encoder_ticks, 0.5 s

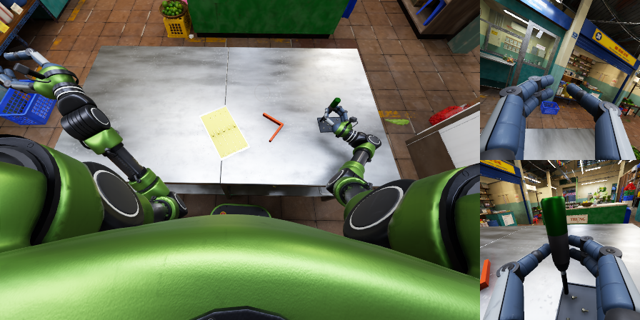R joints 42 25 48 87 -101 -17, 651 -421 884, 94 33 0, 33 -94 -1, 23, tips 0 -21 145, 12 19 146, -12 20 146. L joints 41 2 137 11 -29 87, 433 611 1267, 24 95 22, 91 -29 28, 19, tips 0 19 145, 12 -18 146, -12 -17 146. Torso joints 597. Base. Camera 88 3 1577, 36 2 -93, 6 -100 0
2523,2338,2594,3040,900,1857,23,0,-21,145,12,19,146,-12,20,146,2509,2075,3601,2174,1717,3035,19,0,19,145,12,-18,146,-12,-17,146,597,0,0,2048

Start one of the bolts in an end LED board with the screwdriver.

2523,2327,2628,3045,899,1883,8,0,-1,137,12,3,140,-12,2,139,2510,2075,3601,2175,1716,3034,19,0,19,145,12,-18,146,-12,-17,146,597,0,0,2048
